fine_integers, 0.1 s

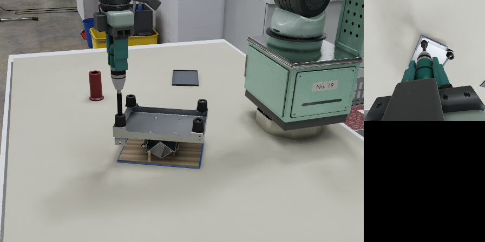R 513 54 257, 1 1 -100, 17 -99 0, 35. Camera 674 1009 591, -28 -85 -45, -95 31 2
51280,5376,25705,-31255,-2686,-135,3492

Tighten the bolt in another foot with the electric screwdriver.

51203,5322,25305,-31294,-2687,-76,44
